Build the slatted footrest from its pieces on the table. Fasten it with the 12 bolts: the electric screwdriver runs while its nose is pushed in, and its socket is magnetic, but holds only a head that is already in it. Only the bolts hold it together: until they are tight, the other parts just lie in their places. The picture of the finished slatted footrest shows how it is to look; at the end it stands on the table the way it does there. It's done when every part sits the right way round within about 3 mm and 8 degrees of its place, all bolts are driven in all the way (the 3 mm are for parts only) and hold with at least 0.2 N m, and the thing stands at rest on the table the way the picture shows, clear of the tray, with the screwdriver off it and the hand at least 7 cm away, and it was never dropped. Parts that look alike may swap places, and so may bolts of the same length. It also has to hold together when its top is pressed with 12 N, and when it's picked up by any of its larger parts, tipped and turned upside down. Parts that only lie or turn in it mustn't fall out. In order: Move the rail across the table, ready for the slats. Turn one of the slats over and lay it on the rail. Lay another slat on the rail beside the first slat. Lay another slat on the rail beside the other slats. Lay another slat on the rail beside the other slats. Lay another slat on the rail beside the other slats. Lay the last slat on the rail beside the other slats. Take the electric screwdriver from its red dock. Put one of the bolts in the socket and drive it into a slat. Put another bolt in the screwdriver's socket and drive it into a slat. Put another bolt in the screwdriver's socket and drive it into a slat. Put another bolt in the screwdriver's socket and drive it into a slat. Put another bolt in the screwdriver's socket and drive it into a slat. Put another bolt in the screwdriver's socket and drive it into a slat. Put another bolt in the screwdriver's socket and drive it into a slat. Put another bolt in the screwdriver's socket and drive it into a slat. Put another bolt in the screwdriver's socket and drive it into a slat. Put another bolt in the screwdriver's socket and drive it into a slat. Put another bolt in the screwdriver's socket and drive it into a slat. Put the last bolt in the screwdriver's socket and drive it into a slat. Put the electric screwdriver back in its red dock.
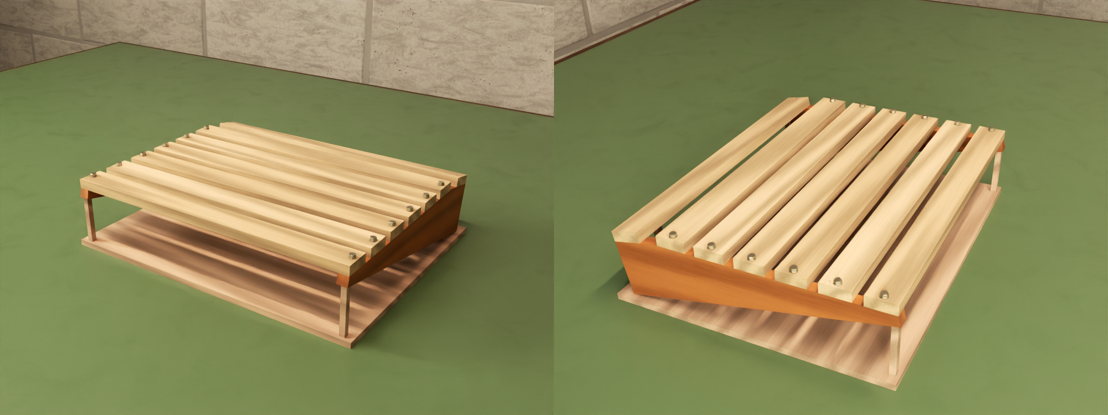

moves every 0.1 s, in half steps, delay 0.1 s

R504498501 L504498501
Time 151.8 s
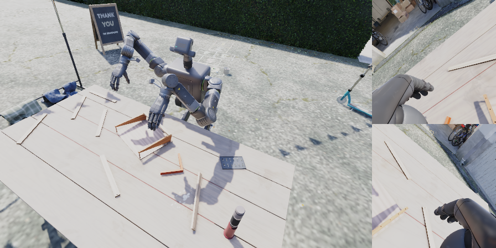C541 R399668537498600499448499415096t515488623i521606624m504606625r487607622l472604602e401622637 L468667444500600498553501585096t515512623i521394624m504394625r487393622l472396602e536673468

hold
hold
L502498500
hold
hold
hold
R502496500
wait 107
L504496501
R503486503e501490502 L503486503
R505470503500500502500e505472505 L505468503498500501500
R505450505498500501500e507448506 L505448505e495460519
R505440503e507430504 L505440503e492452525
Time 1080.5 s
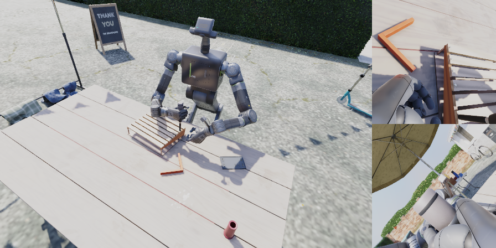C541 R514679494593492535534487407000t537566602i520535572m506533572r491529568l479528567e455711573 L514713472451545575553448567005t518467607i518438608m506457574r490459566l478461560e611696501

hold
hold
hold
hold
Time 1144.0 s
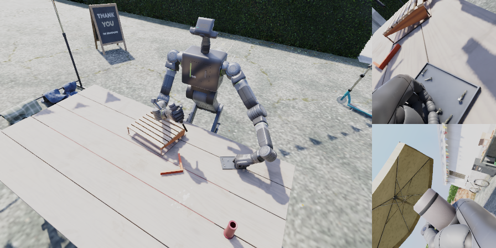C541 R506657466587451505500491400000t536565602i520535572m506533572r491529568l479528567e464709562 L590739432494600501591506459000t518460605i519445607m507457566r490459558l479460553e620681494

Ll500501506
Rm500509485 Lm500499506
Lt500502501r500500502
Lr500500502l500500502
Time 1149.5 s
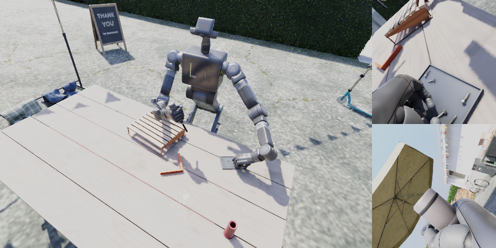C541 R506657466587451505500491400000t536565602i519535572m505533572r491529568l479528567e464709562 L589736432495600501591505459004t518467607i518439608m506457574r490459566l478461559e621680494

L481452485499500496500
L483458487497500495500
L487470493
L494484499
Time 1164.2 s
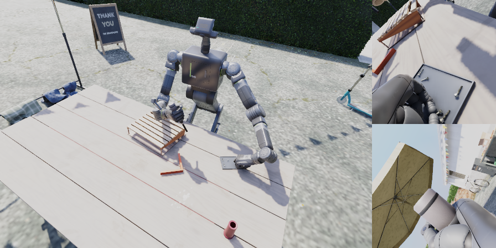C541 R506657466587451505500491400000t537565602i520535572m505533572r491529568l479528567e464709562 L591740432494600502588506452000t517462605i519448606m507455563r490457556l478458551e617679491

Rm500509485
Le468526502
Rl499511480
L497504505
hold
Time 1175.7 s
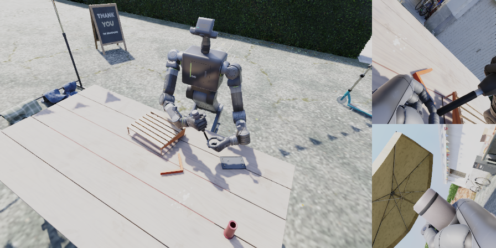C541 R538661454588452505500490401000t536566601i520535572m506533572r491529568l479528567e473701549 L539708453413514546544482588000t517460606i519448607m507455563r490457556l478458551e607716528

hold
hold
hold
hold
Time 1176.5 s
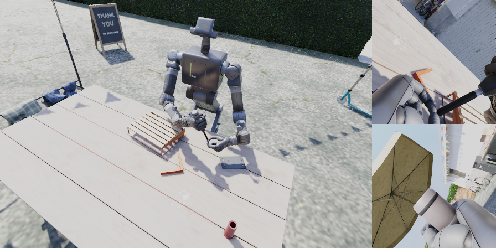C541 R538661454587452505500490400000t537565601i520535572m506533572r491529568l479528567e473701549 L539708453413514546544482588000t517460606i519448607m507455563r490457556l478458551e607716528

L503504503t501494497i501507496
Lt500501500i500501500
Li500499500
Lt500502500i500498500
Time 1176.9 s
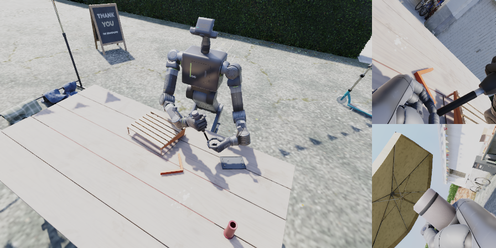C541 R538662454587451505500490400000t537565602i520535572m506533572r491529568l479528567e474701549 L540710453412514546544482588000t517461606i519448608m507455563r490457556l478458551e607716529

Lt500503500i500497500
Lt500504500i500496500
Lt500505500i499492500m500501505r500502503l500501501
Rl499511480 Li499493500m500502507r500502506l501502505
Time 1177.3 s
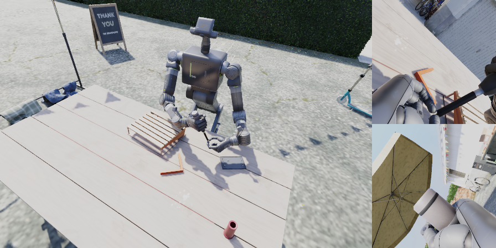C541 R538662454587451505500491400000t537565602i520535572m506533572r491529568l479528567e474701549 L540709453412514546544482588000t517464606i519444607m507455563r490457556l478458551e607716529

Lm500502508r500501505l500502504
Lm499500506r500500503l501502506
Rt497505498 L501498502i500501500m499499505r500500502l500501504
L504498499i500501500r500500502l500501504
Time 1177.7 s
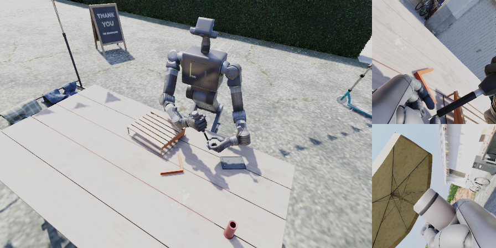C541 R538662454587451505500491400000t537565602i520535572m506533572r491529568l479528567e474701549 L540709453413514546544482588004t517467606i518438608m506457572r490459562l479461557e607716529

Rm500509484 L512498495r500500502l500500502
Re492496498 L521500489r500500502
R490494508500500502500e478494499 L521500491498500500500r500500502
R476494513499500504500i502511483e460492502 L510500492496502499500r500500502
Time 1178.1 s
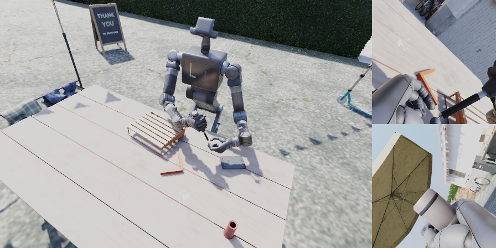C541 R538662454587451505500491400000t537565602i520535572m506533572r491529568l479528567e473701549 L543710451413514546544482588004t517467606i518439608m506457574r490459564l478461559e608715528

R454494519499500506500 L483496502493504496500
R435496527498498508500t498506496l500511480e445504523 L450494512489506495500
R415498536498498510500e444512535 L420494521485506492500
R401500543497498512500 L402492529484508492500
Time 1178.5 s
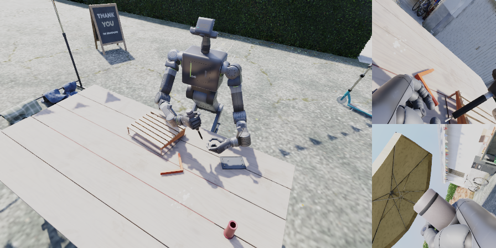C541 R526662459589455505501490400000t537565602i519535572m506533572r491529568l479528567e462702554 L536710452415520548546486588004t517467606i518439608m506457574r490459566l479461559e605715526

R391498547499498512500m499509485 L395494533482508491500
R392496545499496512500r499514483e429496544 L393496531481508493500
R392496543497496512500e450502543 L391496532481508493500
R395498542497496512500 L388494534483508494500
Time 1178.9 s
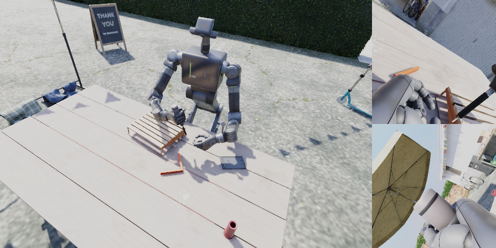C541 R504662467592462507503490401000t537565602i519535572m505533572r491529568l479528567e448702563 L514710458419531550551495586004t517467606i518439608m506457574r490459566l479461559e596717525

R399498543497496512500 L390492534482508491500
R398496545497496512500 L390492534482508491500e464492479
R396496544497496512500t497506497 L390492534482508491500e478484466
R396496544497498514500m500509485 L393494533483508494500e477480459
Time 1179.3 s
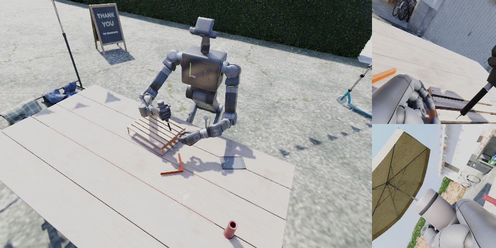C541 R487663475594468509506489401000t537565602i519535572m505533572r492529568l479528567e440700569 L495709464424540551556501583004t517467606i518439608m506457574r490459566l479461559e589716523

R396496544497498514500e461484531 L393494533483508494500e469478457
R396496544497496512500 L392492535481508493500e464472454
R396498544497496512500r498514483 L392490537482508491500e462464445
R394496544497496512500 L392488537482508491500e457456440
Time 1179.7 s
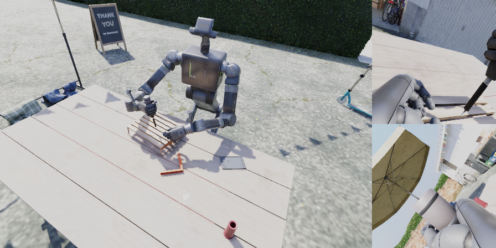C541 R466663483596476511508489401000t536565602i519535572m505533572r492529568l479528567e431697576 L473708471429550550561508579004t517467606i518439608m506457574r490459566l479461559e583712514

R395498542499496512500 L394490537484506492500e451448440
R395496540499496514500 L394492537483506494500e435452457
R400498539497498514500 L396496536483508494500
R403500540497498512500 L395498533481508493500
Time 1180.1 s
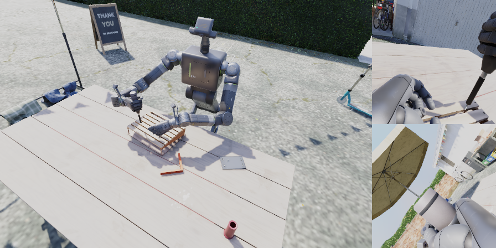C541 R442664493598484513511489401000t536565602i519535572m505533572r491529568l479528567e421688581 L448707479436561547567515573004t517467606i518439608m506457574r490459566l479461559e568701503

R417504537498498510500t497505497 L402496529483508494500
R433510531498498510500 L415496526485506494500e419460500
R460520519 L435496521489504495500e442458492
R483524510499498504500l499511480 L455494515491502496500e460460486
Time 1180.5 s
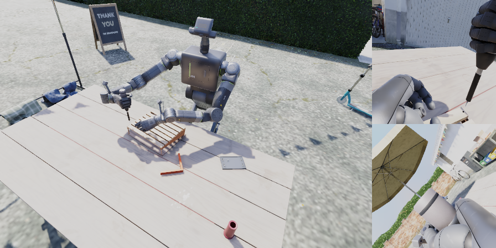C541 R428666498599489513512489401000t536565602i519535572m505533572r491529568l479528567e419684581 L432707484441568543571519568004t517467606i518439608m506457574r490459566l479461559e555695503

R499522504 L478494507
R504514501 L493496502
R504506501
hold
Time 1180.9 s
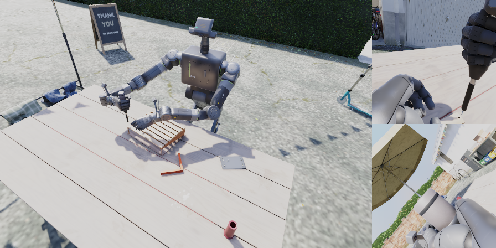C541 R426671499598489514513489401000t536565602i519535572m505533572r491529568l479528567e419684580 L427707485442570542572520567004t517467606i518439608m506457574r490459566l479461559e550690501

Rm501509485
R504496501499500504500
hold
Rt498505497
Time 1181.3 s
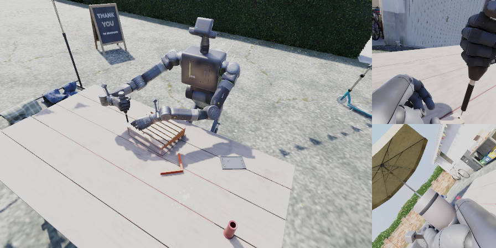C541 R426671499598490514513489402000t536565602i519535572m506533572r491529568l479528567e419684579 L427707485442570542571520567004t517467606i518439608m506457574r490459566l479461559e550690502

Rm500509485
Rl500511480
hold
hold
hold
hold
Ri503510482
hold
hold
hold
Rm499509485
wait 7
Rm500509485
hold
R504496501i502510483
R506500500l499511480
R507504498
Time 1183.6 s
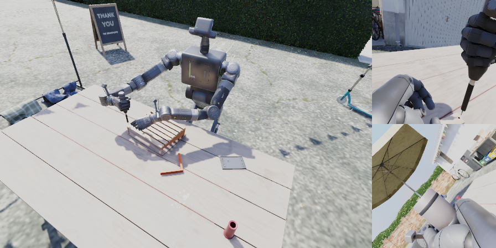C541 R426672499599490514513489402000t537565602i520535572m505533572r491529568l479528567e419684579 L427707485442570542571520567004t517467606i518439608m506457574r490459566l479461559e550690502

R507504498
R506502500
hold
R504498501
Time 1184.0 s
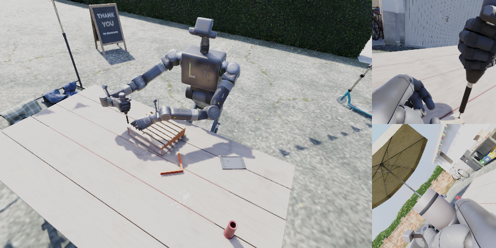C541 R427673498598490514513489402000t537565602i520535572m505533572r491529568l479528567e420684579 L427707485442570542571520567004t517467606i518439608m506457574r490459566l479461559e550690502

hold
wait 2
R503498503
R503502503
R503504503m501510486
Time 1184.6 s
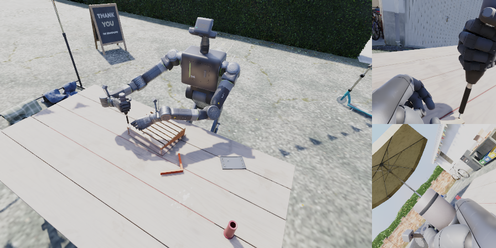C541 R427674498599490514513489402000t537565602i520535572m505533572r491529568l479528567e420685579 L427707485442570542571520567004t517467606i518439608m506457574r490459566l479461559e550690502

R504502501
R504500501l500511480
hold
Rt497504497
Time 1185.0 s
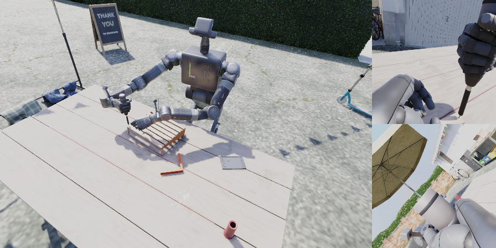C541 R427675498599490514513489401000t537565602i520535572m506533572r491529568l479528567e420685579 L427707485442570542571520567004t517467606i518439608m506457574r490459566l479461559e550690502

hold
Rm500509486
hold
R501498502
R501502502
R504504501m499510486
R504506501
R504506501
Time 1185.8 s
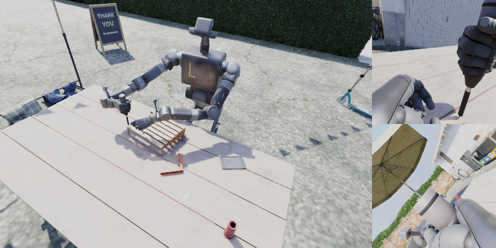C541 R427676498598490514513489402000t536565601i520535572m506533572r491529568l479528567e420685578 L427707485442570542571520567004t517467606i518439608m506457574r490459566l479461559e550690502

R505506503t497504499
R506508501
R506506501
Rr498514484
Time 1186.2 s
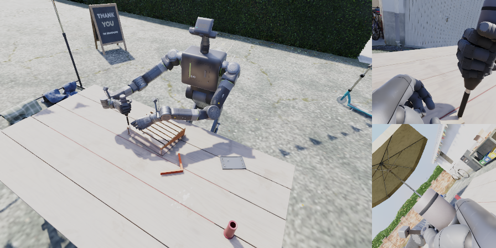C541 R427677499599491514513488402000t536565602i520535572m505533572r491529568l479528567e420685578 L427707485442570542571520567004t517467606i518439608m506457574r490459566l479461559e550690502

hold
hold
Rt498505497m500509485
hold
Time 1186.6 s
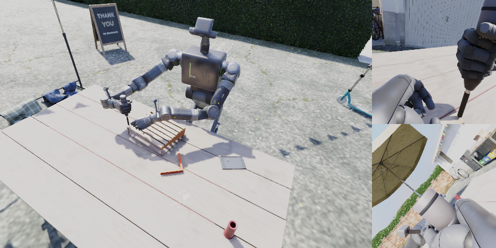C541 R428677499599491514513488402000t536565602i520535572m505533572r491529568l479528567e420685578 L427707485442570542571520567004t517467606i518439608m506457574r490459566l479461559e549690502

R502504500
Rr499514484
hold
hold
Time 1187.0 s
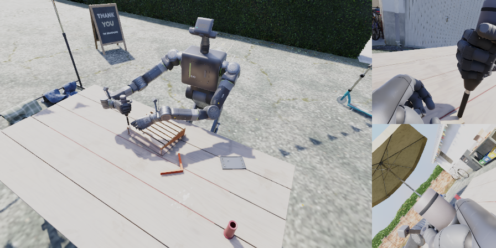C541 R427677499599491514513488402000t537565602i520535572m505533572r491529568l479528567e420685578 L427707485442570542571520567004t517467606i518439608m506457574r490459566l479461559e549690502

hold
R504504501
Rl499511480
Rt497506497
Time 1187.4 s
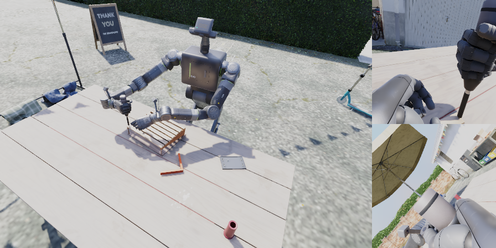C541 R428677499599491514513488402000t537565602i520535572m505533572r492529568l479528567e420685578 L427707485442570542571520567004t517467606i518439608m506457574r490459566l479461559e549690502

hold
Rr498514484
hold
Rt498506496
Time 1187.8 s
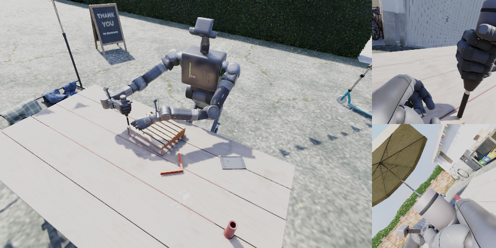C541 R428677499599491514513488402000t536565602i520535572m505533572r492529568l479528567e420685578 L427707485442570542571520567004t517467606i518439608m506457574r490459566l479461559e549690502

hold
R501504502
R501506502
hold
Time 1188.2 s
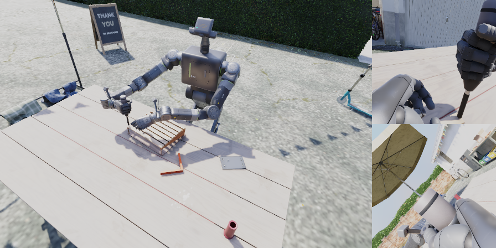C541 R428677499599491514513488402000t537565602i520535572m505533572r491529568l479528567e420685578 L427707485442570542571520567004t517467606i518439608m506457574r490459566l479461559e550690502

R502506500
hold
R502506500
hold
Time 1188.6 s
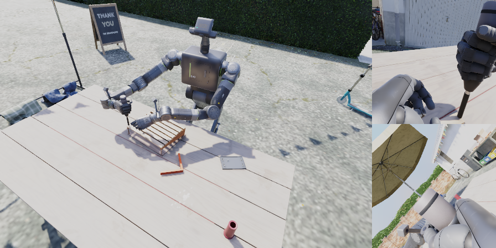C541 R427678499599491514513488402000t537565602i520535572m505533572r491529568l479528567e421685578 L427707485442570542571520567004t517467606i518439608m506457574r490459566l479461559e550690502

R504506501
Rt497505497
R502506500
R502506500
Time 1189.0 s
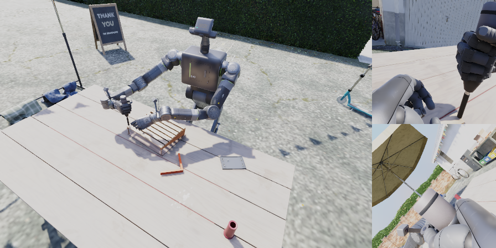C541 R428678499599492514513488402000t537565602i520535572m505533572r491529568l479528567e421686578 L427707485442570542571520567004t517467606i518439608m506457574r490459566l479461559e549690502

hold
R502506500m500510486l500511480
hold
R502506500
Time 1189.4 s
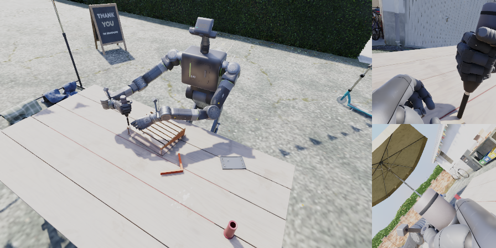C541 R428678499599491514513488402000t536565602i520535572m506533572r491529568l479528567e421686578 L427707485442570542571520567004t517467606i518439608m506457574r490459566l479461559e549690502

hold
R502506500
hold
R502508500
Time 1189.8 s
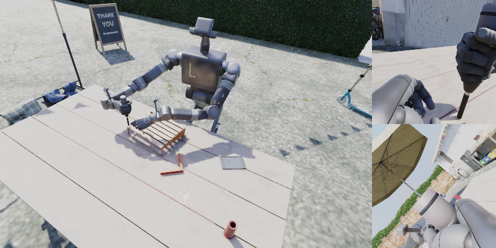C541 R428678499599491514513488402000t536565602i520535572m506533572r491529568l479528567e421686578 L427707485442570542571520567004t517467606i518439608m506457574r490459566l479461559e549690502

Rr498514483
R502506500l499511480
hold
hold
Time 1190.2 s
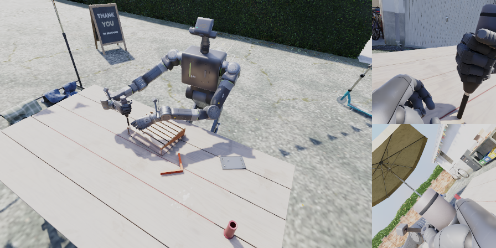C541 R428679499599491514513488402000t536565602i520535572m506533572r491529568l479528567e421686578 L427707485442570542571520567004t517467606i518439608m506457574r490459566l479461559e549690502

R502506500
hold
R502508500
hold
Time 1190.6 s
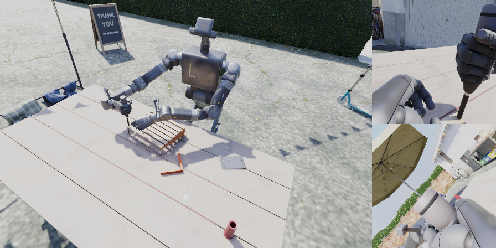C541 R428679499599491514513488402000t536565602i520535572m506533572r491529568l479528567e421686578 L427707485442570542571520567004t517467606i518439608m506457574r490459566l479461559e549690502

hold
hold
Rm500509485
hold
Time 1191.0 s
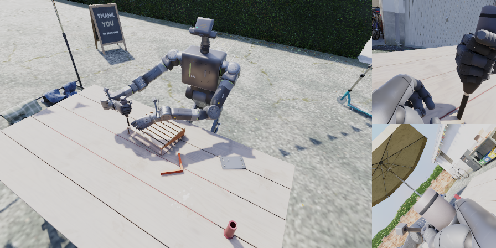C541 R428679499599491514513488402000t536565602i520535572m506533572r491529568l479528567e421686578 L427707485442570542571520567004t517467606i518439608m506457574r490459566l479461559e549690502

R502506500
Rt498504498
R502508500
hold
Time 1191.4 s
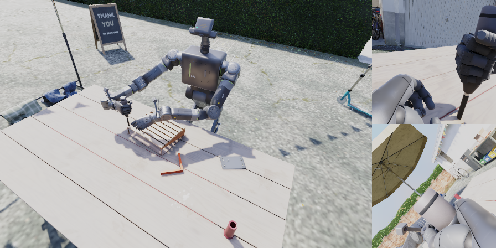C541 R428679499599492515513488402000t537565602i520535572m506533572r491529568l479528567e421686578 L427707485442570542571520567004t517467606i518439608m506457574r490459566l479461559e549690502

hold
hold
hold
Rr498514484
hold
Ri502510482
Rm500510486
Rt497505498
hold
hold
Rt497505497
hold
hold
hold
hold
Rm499510486
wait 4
Rt497505497l500511480
hold
Ri502510483
hold
hold
hold
R502506500t498505497 L502496500t500501500
R502502500m500509485 L511492497e511494488
R501498502500500498500 L523486489e525488475
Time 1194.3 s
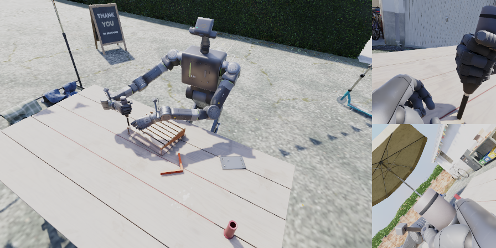C541 R428679499599492514513488402000t536565602i520535572m505533572r491529568l479528567e421686578 L427707485442570542571520567005t517467606i518439608m506457574r490459566l479461559e550690501

R507496512493500502500l499511480 L542478482500502500500
R515500524484500506500 L555468477498504500500
R521506538474500512500 L558468475490510500500
R523512547467500515500 L548474481482518500500
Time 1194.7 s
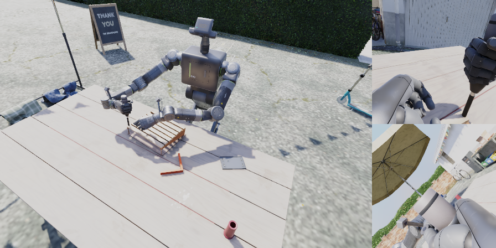C541 R429679502599496515514481403000t537565602i520535572m505533572r491529568l479528567e421688582 L435702481442570542572520566005t517468606i518439608m506457574r490459566l479461559e559688495

R524518551463500515500 L525490492471530499500
R522520551463500515500r499514484 L501504502462542497500
R521524549463500515500 L483518512456548495500
R519524546465498516500 L479522517452552494500
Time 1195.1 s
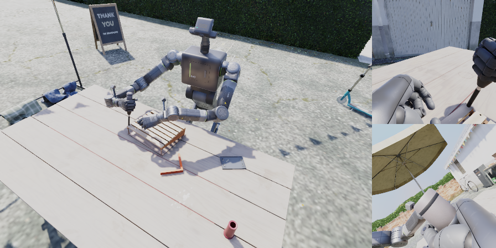C541 R433682510599508514516463409000t537565602i519535572m505533572r491529568l479528567e422692588 L439701480451578538583529547005t517468606i518439608m506457574r490459566l479461559e560684492

R515516531476498513500 L490524514453550497500
L509520504460546496500
R506490501498500501500 L541520492470536497500
R504482499 L566516482478528497500
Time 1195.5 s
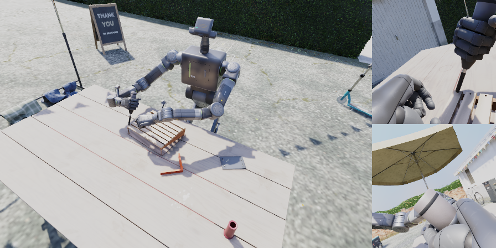C541 R435687516597518513521449416000t537565602i519535572m505533572r492529568l479528567e423695593 L437707482465590527594535506005t517468606i518439608m506457574r490459566l479461559e553680492

R504476501 L592516470484522496500e562504476
R506472501 L603512466489520495500
R506464500e489488503 L610514464491518494500
R509454496502500500500 L608516465493518494500
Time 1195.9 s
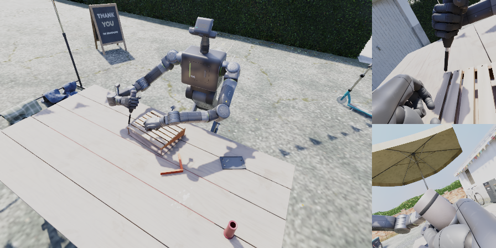C541 R436682516598518513520449416000t537565602i519535572m505533572r491529568l479528567e422694594 L456710476472594520594531484005t517468606i518439608m506457574r490459566l479461559e567681487

R520450484503500497500 L608516465493518494500
R538450472506500491500 L611512462493518494500
R562460458512500484500t497505497 L615512463493518494500
R578468445515500481500 L615512461491516494500
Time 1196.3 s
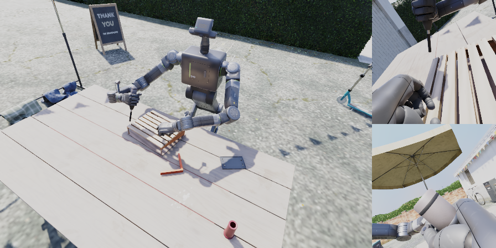C541 R441673512598513514518451415000t537565602i519535572m505533572r492529568l479528567e423694592 L477714469478596518592526471005t517468606i518439608m506457574r490459566l479461559e582682485

R590476438518500478500e530524472 L615512463491516494500
R594478437518500478500r498514483 L612512464493516494500
R598478438520502476500 L614512467493518494500
R598476438520502476500m500510486 L612514464491518494500
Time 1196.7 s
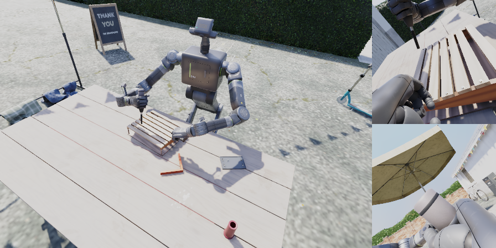C541 R458668500599495515512460409000t536565601i519535572m505533572r491529568l479528567e430699585 L500717462483598515589521460005t517468606i518439608m506457574r490459566l479461559e595681485

R597476436518502476500e543522459 L610514464491518494500
R598478432518500476500 L608516465493518494500
R598478432520500476500 L608514463493518494500
R597480434520502476500e551516453 L609514461491516494500
